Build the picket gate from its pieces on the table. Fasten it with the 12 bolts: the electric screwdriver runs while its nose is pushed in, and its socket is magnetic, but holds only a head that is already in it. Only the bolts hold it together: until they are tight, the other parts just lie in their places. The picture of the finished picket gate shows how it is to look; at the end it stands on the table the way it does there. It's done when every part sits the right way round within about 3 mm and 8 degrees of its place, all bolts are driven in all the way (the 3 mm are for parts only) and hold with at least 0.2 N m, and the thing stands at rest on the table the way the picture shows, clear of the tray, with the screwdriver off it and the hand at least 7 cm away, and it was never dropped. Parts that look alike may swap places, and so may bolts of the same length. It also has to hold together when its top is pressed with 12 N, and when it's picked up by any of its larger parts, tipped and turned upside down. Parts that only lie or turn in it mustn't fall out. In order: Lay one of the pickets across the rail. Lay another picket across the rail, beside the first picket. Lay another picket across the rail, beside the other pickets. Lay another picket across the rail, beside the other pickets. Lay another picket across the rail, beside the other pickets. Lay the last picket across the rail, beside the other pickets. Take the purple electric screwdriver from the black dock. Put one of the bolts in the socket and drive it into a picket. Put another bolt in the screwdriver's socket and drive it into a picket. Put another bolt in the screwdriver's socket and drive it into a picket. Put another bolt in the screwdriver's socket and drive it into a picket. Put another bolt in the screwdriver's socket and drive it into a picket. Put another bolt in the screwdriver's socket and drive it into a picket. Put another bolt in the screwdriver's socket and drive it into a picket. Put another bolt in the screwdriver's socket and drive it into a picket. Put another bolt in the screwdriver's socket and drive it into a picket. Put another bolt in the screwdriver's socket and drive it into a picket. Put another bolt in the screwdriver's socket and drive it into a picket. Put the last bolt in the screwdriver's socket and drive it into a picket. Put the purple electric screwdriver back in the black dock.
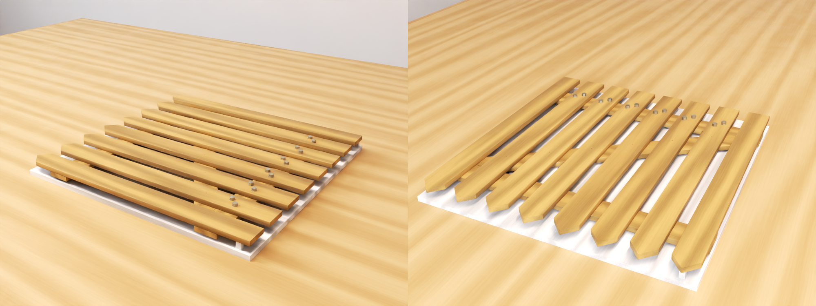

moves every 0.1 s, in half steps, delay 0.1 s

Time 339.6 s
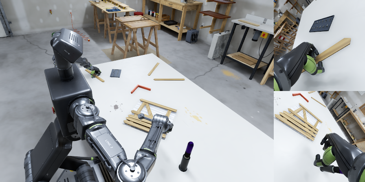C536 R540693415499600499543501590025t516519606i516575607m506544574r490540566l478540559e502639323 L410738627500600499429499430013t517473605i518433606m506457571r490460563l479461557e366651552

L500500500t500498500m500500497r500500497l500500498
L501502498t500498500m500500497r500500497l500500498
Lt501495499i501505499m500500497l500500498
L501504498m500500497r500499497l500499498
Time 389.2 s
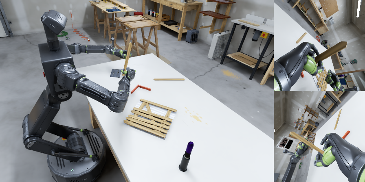C536 R487675561452500588586520547025t516519606i516575607m506544574r490540566l478540559e482654434 L488667604548495412414479454011t517471607i518434608m506455562r490457556l478458551e367669632

hold
hold
hold
hold
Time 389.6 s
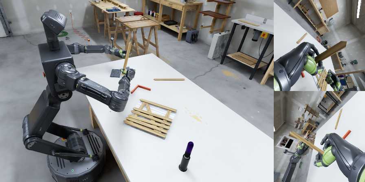C536 R486674561452500588586520547025t516519606i516575607m506544574r490540566l478540559e481654434 L487667604548495412414479454011t517471607i518434608m506455562r490457556l478458551e367669632

hold
hold
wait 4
L499498492
L498498477
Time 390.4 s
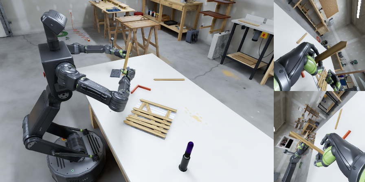C536 R486675561452500588586520547025t516519606i516575607m506544574r490540566l478540559e482654434 L488667604548495412414479454011t517471607i518434608m506455562r490457556l478458551e367669632

L496496455
L496496429
L494498410
L496498401
